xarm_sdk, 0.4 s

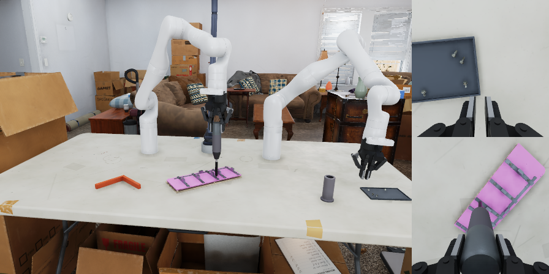R 403 75 243, 0 0 -100, -26 -97 0, 37. L 406 666 76, -1 -6 -100, -2 -100 6, 11. Camera 1583 190 542, -95 -13 -28, -13 99 0
right.set_servo_cartesian([402.9, 74.9, 243.5, 179.9, 0.2, -15.1])
right.set_gripper_position(369)
left.set_servo_cartesian([406.2, 665.5, 76.1, 176.5, 0.8, -1.0])
left.set_gripper_position(110)

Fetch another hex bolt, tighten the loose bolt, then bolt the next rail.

right.set_servo_cartesian([403.0, 74.9, 245.1, 180.0, 0.2, -15.1])
right.set_gripper_position(0)
left.set_servo_cartesian([405.5, 685.7, 54.5, 179.8, -0.1, 3.4])
left.set_gripper_position(115)
